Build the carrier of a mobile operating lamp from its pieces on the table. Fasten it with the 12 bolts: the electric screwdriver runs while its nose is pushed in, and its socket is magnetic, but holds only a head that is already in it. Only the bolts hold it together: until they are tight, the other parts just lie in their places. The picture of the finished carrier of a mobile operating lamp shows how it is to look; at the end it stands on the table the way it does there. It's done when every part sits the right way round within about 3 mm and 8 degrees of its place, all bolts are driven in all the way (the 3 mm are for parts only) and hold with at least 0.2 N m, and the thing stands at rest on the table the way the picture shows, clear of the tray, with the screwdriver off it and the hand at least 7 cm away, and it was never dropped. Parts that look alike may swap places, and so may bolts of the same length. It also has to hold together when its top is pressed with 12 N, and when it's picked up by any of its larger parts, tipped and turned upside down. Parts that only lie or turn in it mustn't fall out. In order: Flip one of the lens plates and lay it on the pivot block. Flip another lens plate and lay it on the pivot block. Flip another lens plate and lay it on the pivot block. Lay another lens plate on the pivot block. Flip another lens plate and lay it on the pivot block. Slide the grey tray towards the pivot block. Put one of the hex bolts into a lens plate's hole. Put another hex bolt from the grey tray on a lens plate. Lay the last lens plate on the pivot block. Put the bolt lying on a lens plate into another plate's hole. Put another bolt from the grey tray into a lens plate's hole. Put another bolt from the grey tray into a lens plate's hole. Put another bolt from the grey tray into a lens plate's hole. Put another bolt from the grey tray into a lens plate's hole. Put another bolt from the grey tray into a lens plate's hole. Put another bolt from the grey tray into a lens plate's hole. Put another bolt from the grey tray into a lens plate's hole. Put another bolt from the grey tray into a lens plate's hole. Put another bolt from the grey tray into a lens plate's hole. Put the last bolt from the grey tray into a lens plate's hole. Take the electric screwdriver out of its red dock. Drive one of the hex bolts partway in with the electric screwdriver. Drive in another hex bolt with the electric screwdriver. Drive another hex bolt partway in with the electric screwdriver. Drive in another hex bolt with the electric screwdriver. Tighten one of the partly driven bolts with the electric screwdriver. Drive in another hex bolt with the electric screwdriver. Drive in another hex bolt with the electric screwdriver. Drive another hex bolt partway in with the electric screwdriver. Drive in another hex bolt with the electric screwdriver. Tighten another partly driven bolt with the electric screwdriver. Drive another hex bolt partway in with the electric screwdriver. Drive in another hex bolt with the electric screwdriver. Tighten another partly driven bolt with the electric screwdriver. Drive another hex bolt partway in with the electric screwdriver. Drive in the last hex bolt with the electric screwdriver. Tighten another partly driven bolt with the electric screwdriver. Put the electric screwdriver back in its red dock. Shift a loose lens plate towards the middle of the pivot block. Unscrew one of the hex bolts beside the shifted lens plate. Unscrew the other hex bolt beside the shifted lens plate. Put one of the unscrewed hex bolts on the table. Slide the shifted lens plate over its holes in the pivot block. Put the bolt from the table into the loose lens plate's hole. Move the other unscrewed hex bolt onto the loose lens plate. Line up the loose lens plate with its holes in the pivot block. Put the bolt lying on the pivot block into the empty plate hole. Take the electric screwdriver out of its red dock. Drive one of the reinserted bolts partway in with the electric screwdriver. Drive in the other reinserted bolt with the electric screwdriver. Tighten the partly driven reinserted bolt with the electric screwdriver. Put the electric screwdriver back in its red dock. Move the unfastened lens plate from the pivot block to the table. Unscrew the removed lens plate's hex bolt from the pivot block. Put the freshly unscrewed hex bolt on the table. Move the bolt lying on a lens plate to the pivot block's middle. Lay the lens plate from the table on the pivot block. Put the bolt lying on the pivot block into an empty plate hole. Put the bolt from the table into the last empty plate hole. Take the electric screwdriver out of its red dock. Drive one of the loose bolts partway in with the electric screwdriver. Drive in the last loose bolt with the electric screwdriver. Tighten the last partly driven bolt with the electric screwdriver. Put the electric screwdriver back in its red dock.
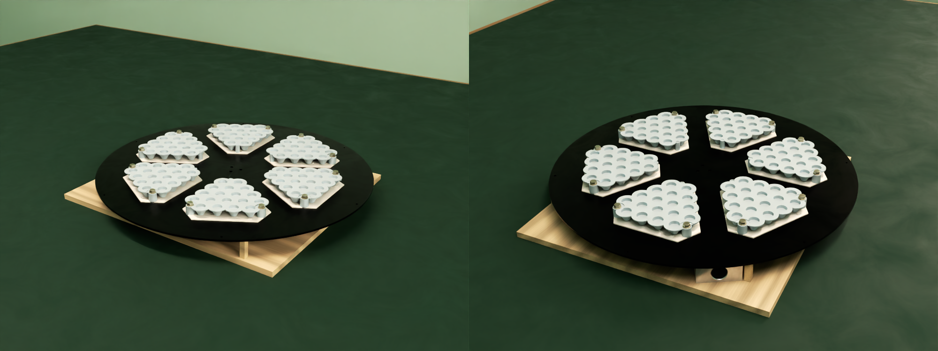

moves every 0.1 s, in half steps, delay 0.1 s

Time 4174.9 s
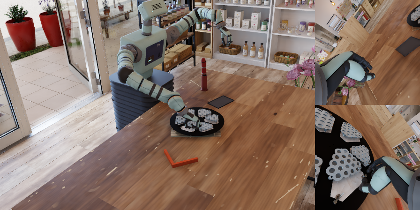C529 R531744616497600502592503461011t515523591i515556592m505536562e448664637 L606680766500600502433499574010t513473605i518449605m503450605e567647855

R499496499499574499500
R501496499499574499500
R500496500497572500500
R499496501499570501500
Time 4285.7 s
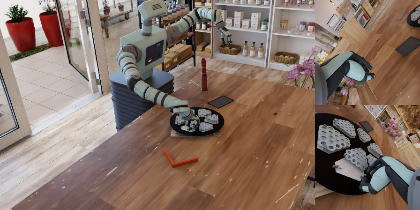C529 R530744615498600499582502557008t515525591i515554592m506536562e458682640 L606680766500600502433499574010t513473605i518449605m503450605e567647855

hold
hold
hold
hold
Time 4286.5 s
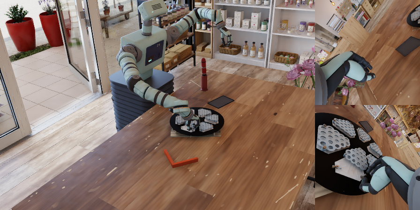C529 R531744615498600499585502553009t515524591i515555592m506536562e455682639 L606680766500600502433499574010t513473605i518449605m503450605e567647855

R496496501500556500500
R497496500500568500500e465464493
R497496500500572500500
R496496501500572500500
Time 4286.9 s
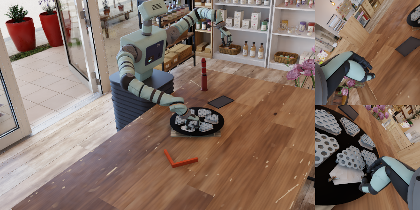C529 R531744615497600500599503510011t515523591i515556592m506536563e447674637 L605680766500600502433499574010t513473605i518449605m503450605e567647855

R497496503500572500500
R499496501500572500500
R497496503499572499500
R497496503499572499500
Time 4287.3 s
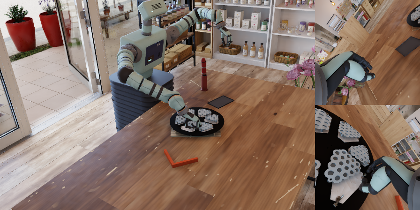C529 R531744616497600502590503457011t515523591i515556592m506536563e448665637 L606680766500600502433499574010t513473605i518449605m503450605e567647855

R499494501499572499500
R499494501499574499500
R497496500500574500500e541504505
R499496501499566501500
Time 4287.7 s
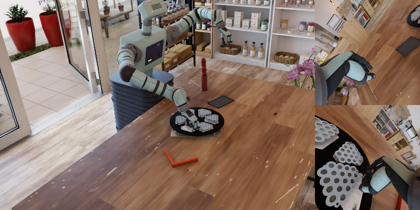C529 R531744616500600503554503416011t515523591i515556592m506536563e453665638 L605680766500600502433499574010t513473605i518449605m503450605e567647855

R499496501499552501500
R499496501499534501500
R497496503499516501500
hold
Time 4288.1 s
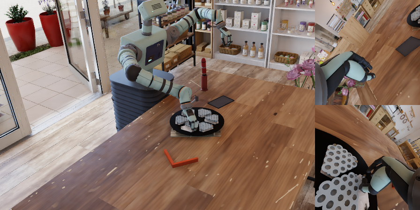C529 R532744616501600502523502403011t515523591i515556592m506536563e458666638 L606680766500600502433499574010t513473605i518449605m503450605e567647855

R497498500
hold
hold
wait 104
R499496501500496500500
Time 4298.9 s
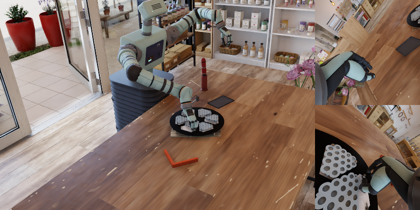C529 R532744616500600502522502403011t515523591i515556592m506536563e458666638 L606680766500600502433499574010t513473605i518449605m503450605e567647855

R500498500500490500500
R500498500500486500500
R501496501500486500500
R500496500500484500500
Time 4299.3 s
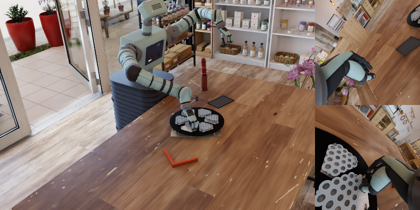C529 R532744616500600502530502405011t515523591i515556592m506536563e457666638 L606680766500600502433499574010t513473605i518449605m503450605e567647855

R500498500500482500500
R499498501500484500500
R499500501501484499500
R500500503501482499500
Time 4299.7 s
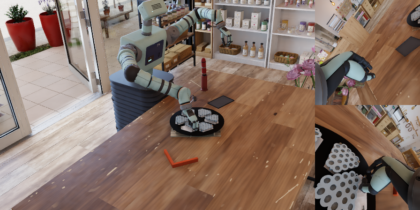C529 R532744616499600502542502409011t515523591i515556592m506536563e455666638 L606680766500600502433499574010t513473605i518449605m503450605e567647855

R500498503499484499500
R499498501499488499500
R500498500500492500500
R500496500500496500500
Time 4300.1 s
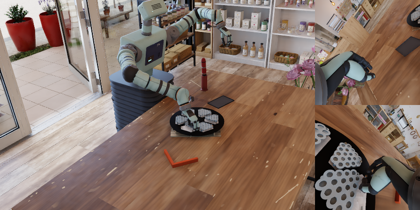C529 R532744616500600502551502414011t515523591i515556592m506536563e453667638 L606680766500600502433499574010t513473605i518449605m503450605e567647855

R499496501
hold
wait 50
R497498500
R496498499
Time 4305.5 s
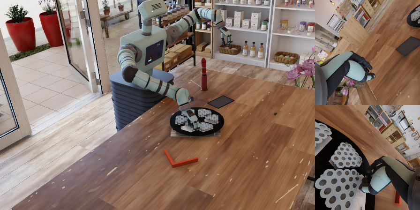C529 R533744616500600502552502415011t515523591i515556592m506536563e453667637 L606680766500600502433499574010t513473605i518449605m503450605e567647855

hold
hold
Rt500503500i500497500
Rt500505500i500495500
hold
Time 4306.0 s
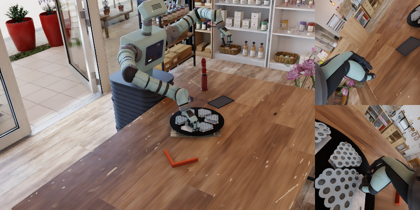C529 R532744616500600502552502415007t515525591i515553592m506536562e453667637 L606680766500600502433499574010t513473605i518449605m503450605e567647855

Ri501495500
Rt500502500i501495500
Ri501495500
Rt500502500i500495500
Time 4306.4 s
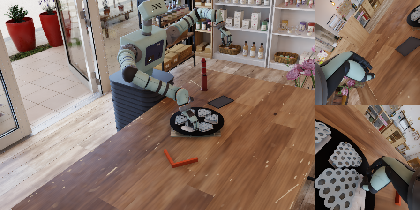C529 R532744616500600502552502415001t515528591i516548592m506536563e453667637 L606680766500600502433499574010t513473605i518449605m503450605e567647855

Rt500503500i500495500
Rt500504500
Rt500501499i500499499
Rt500501498i500498498m500500498
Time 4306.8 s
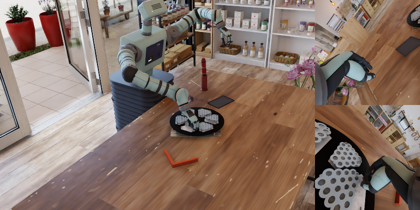C529 R532744616500600502552502415000t515530591i516545592m506536562e453667637 L606680766500600502433499574010t513473605i518449605m503450605e567647855

Rt500503498i501496498m500500497
hold
Ri500497499m500500497
Ri500498499
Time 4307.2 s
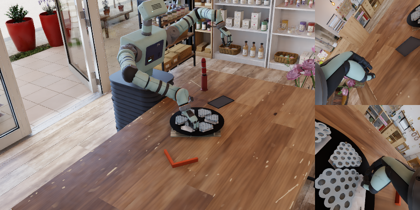C529 R532744616500600502552502415000t514531590i516542591m506537559e453667637 L606680766500600502433499574010t513473605i518449605m503450605e567647855

Ri500498499
hold
Rm500500499
Rt500502500
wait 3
Ri500498499
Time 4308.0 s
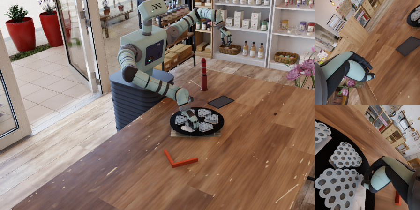C529 R532744616499600502552502415000t515533590i516542591m506537557e453667637 L606680766500600502433499574010t513473605i518449605m503450605e567647855

hold
hold
Rt500502499
hold
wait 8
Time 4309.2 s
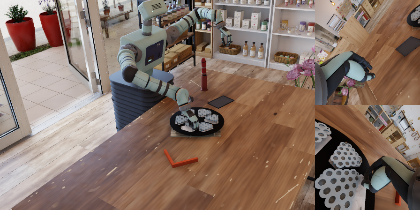C529 R532744616499600502552502415000t515533590i516541591m506537557e453667637 L606680766500600502433499574010t513473605i518449605m503450605e567647855

hold
hold
R499496501
R499494501
R499492501m499500501
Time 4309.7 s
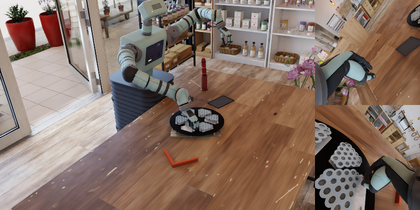C529 R532744616499600502552502415000t515533590i516541591m506537557e453666637 L606680766500600502433499574010t513473605i518449605m503450605e567647855

R499492501
R499490501t500502499i500499499
hold
R497490503
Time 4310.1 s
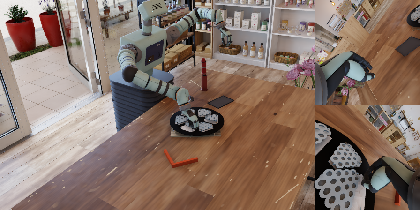C529 R532744616499600502552502415000t515533591i516541591m505536558e453666637 L606680766500600502433499574010t513473605i518449605m503450605e567647855

R499490504
R499492504
hold
hold
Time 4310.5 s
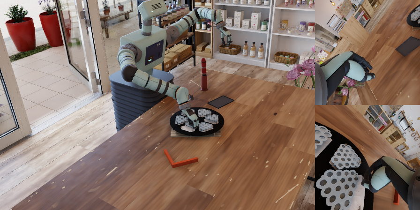C529 R532743617500600502552502415000t515533590i516541591m505537558e452666637 L605680766500600502433499574010t513473605i518449605m503450605e567647855

Ri500499500
hold
hold
hold
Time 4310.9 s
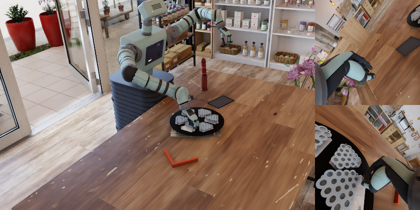C529 R532743617500600502552502415000t515533590i516541591m505537558e452666637 L606680766500600502433499574010t513473605i518449605m503450605e567647855

hold
hold
hold
hold
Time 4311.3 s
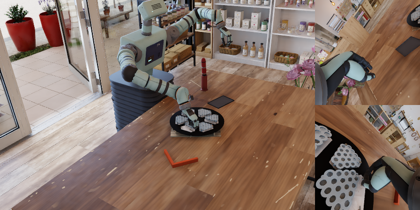C529 R532743617500600502552502415000t515533590i516541591m505537558e452666637 L606680766500600502433499574010t513473605i518449605m503450605e567647855

hold
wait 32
R499494501t501505498i501497498
R499490501t501512493i502490493
R496488501t502513492i503489492
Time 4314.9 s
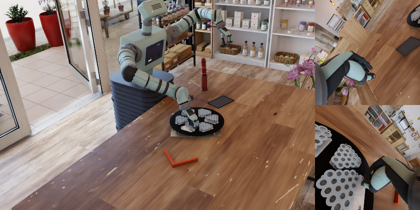C529 R533742617500600502552502415000t515533590i517541591m505537558e452665637 L606680766500600502433499574010t513473605i518449605m503450605e567647855

R491486503500504500500t501507495i501496495m500500501
R487486504500510500500t500497499i499506499m500500502
R480490508500516500500t500492501i499511501m500501503
R476494510500518500500i499510502m500500502
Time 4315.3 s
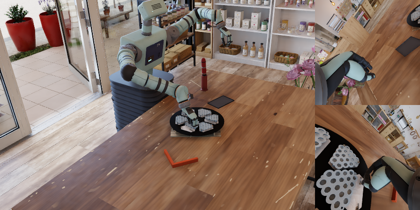C529 R531740617500600502548502412000t515534589i516544590m505537559e451664637 L606680766500600502433499574010t513473605i518449605m503450605e567647855

R480494508500514500500t500494501m500500502
R486494506500510500500i499503500
Rm500500501
hold
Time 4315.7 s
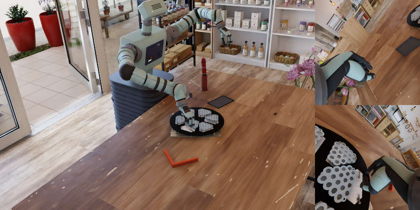C529 R527739618500600502539502408005t515527590i515552592m505537562e449663637 L606680766500600502433499574010t513473605i518449605m503450605e567647855

hold
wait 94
R496496501500502500500t500499500i500501500
R493496504500506497500
R487496507501512493500
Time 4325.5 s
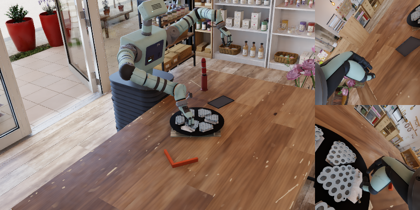C529 R527739619500600502538502407006t515526590i515553591m505537562e449663637 L606680766500600502433499574010t513473605i518449605m503450605e567647855

R480498511502518490500
R473502515502524487500
R469504517503528486500
R469504517503530486500
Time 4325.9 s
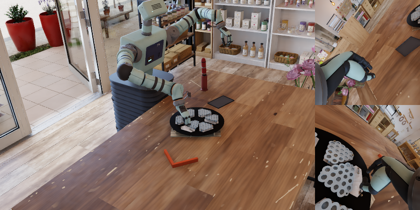C529 R523740621509600502523500403007t515525590i515554591m505537562e445663637 L606680766500600502433499574010t513473605i518449605m503450605e567647855

R469502517502530484500
R469504517502528484500
R472502517503526486500
R476500515503524489500
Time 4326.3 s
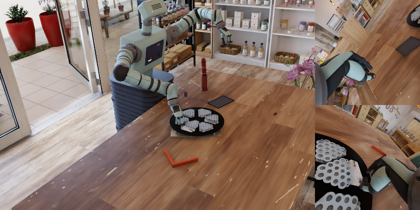C529 R517741624521598501501500400007t515525590i515554591m505537562e440664637 L606680766500600502433499574010t513473605i518449605m503450605e567647855

R483500511501518493500
R491500506501510496500
R497498503
hold
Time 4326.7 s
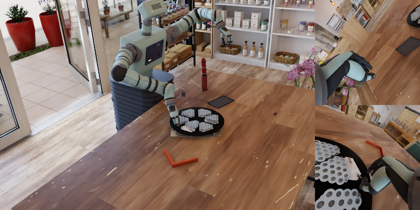C529 R514741626527596499489502401007t515525590i515554591m505537562e439664637 L606680766500600502433499574010t513473605i518449605m503450605e567647855

hold
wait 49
R500500500
R503502500
R504502499
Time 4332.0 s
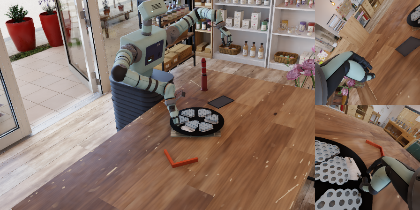C529 R514742626526596499490502401007t515525590i515554591m505537562e439665637 L606680766500600502433499574010t513473605i518449605m503450605e567647855

R504502499
R506504500e514500500
R506504500
R504504499
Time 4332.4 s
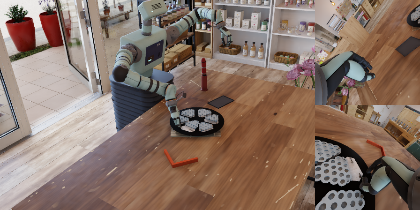C529 R516743625526596500490502401007t515525590i515554591m505537562e442665637 L606680766500600502433499574010t513473605i518449605m503450605e567647855

R503506497
R501508499
R500508500
R500508500
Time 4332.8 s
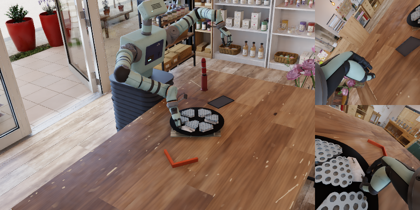C529 R517745625526596500490502401007t515525590i515554591m505537562e443666637 L606680766500600502433499574010t513473605i518449605m503450605e567647855

R499508501
R499508501
R500506503
R500506503
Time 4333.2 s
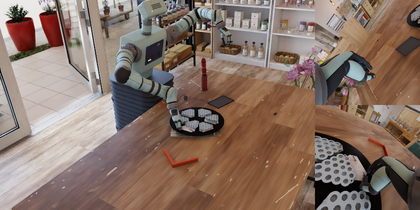C529 R517747625526596499489502401007t515526590i515554591m505537562e443668637 L606680766500600502433499574010t513473605i518449605m503450605e567647855

R499496501
hold
hold
hold
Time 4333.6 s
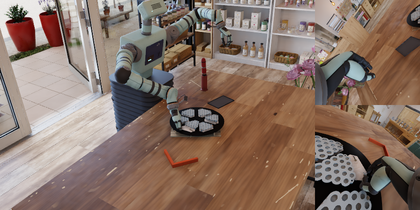C529 R517747625526596500489502401007t515526590i515554591m505537562e443668637 L606680766500600502433499574010t513473605i518449605m503450605e567647855

hold
hold
R499498501
R499502501t499499501
R499504501
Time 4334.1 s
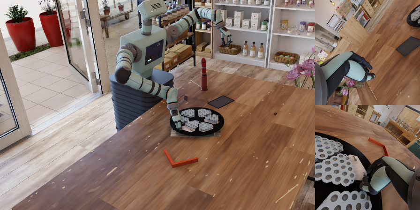C529 R517747625526596499489502401007t515526590i515554591m505537562e443668637 L606680766500600502433499574010t513473605i518449605m503450605e567647855

Rt500502500i500498500
Rt500504499i500496499m500500498
Rt500506498i501495498m500500497
hold
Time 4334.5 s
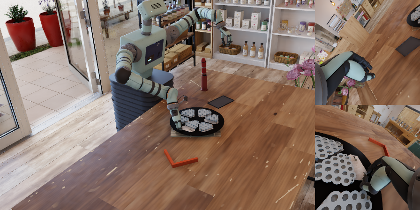C529 R517748625527596499489502401004t515528590i515551590m505537561e444668637 L605680766500600502433499574010t513473605i518449605m503450605e568647855

Ri500497499m500500497
Rt500504499i500498500
Rt500503499i500498500m500500497
Rt500503500i500498501
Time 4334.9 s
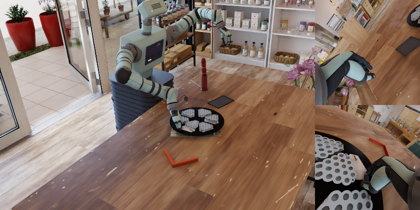C529 R517748625526596499490502401000t515532588i516547589m505537557e444668637 L606680766500600502433499574010t513473605i518449605m503450605e568647855

Ri500498501m500500497
Rt500503500i500498501
Ri500497500m500500498
Rt500503499m500501498
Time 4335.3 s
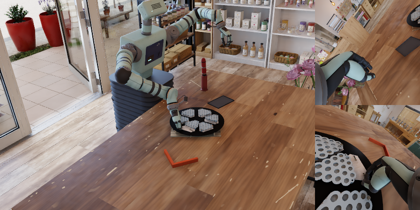C529 R517748625526596499489502401000t515534589i516546590m505537554e443668637 L605680766500600502433499574010t513473605i518449605m503450605e567647855

Ri501496499
Rt501504499
hold
hold
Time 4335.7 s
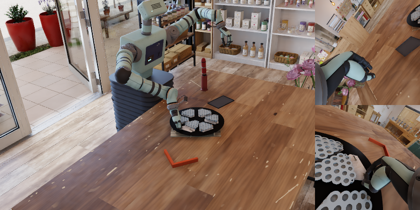C529 R517748625526596499489502401000t515534589i516546590m505538553e443668637 L605680766500600502433499574010t513473605i518449605m503450605e568647855

hold
Ri500496498
Rt500503499i500497499
R499498501t500502499
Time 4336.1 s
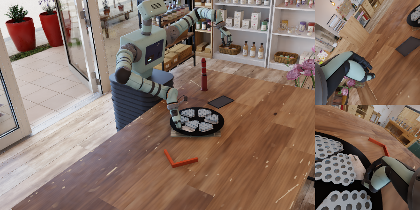C529 R517748625526596499489502401000t515534589i516546590m505538553e444668637 L606680766500600502433499574010t513473605i518449605m503450605e568647855

R499496501t500499500i500499500m500500501
R499490501m500500502
R499488501m500499503
R499490501t500501500
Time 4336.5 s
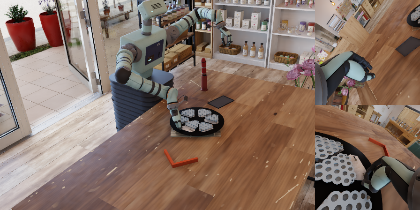C529 R517747625526596499489502401000t515534589i516545590m505537554e443667637 L606680766500600502433499574010t513473605i518449605m503450605e567647855

R499492501m500500502
hold
Rm500500501
Rm500500501
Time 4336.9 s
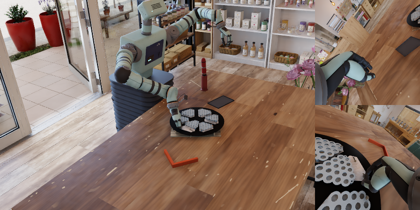C529 R517746625526596499490502401000t515534589i516546591m505537557e443667637 L606680766500600502433499574010t513473605i518449605m503450605e567647855

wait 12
Ri500499500
hold
hold
hold
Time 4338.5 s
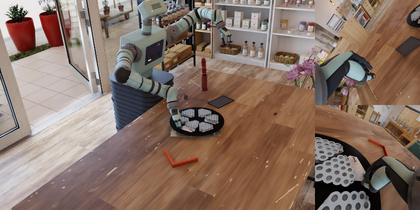C529 R517746625526596499490502401000t515534590i516545591m505537557e443667637 L606680766500600502433499574010t513473605i518449605m503450605e567647855

hold
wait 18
R499494501
R499490501
R497486500500498500500
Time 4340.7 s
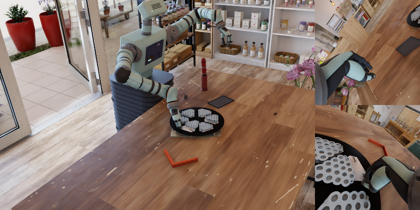C529 R517746625526596500490502401000t515534590i516545591m505537557e443667637 L606680766500600502433499574010t513473605i518449605m503450605e567647855

R494482497500494500500
R489486494500488500500
R483492489500480500500
R482494484500476500500
